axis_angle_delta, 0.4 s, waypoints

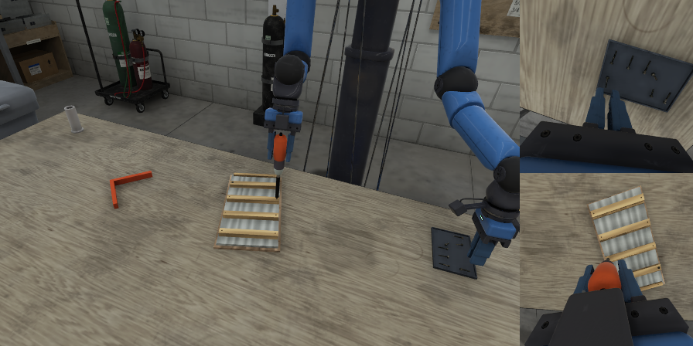R 522 -96 180, 33 5 -94, 25 -97 3, 39. L 540 421 51, 11 1 -99, -98 -16 -11, 12. Base. Camera 1239 183 665, -74 -35 -58, -43 90 1

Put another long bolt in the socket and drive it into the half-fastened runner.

right position: -0.1 -0.1 -0.8; rotation: 0.99 0.00 -0.12 1.4; gripper: 0.1
left position: 0.5 -0.6 -1.9
base: 0.0 0.0 0.0
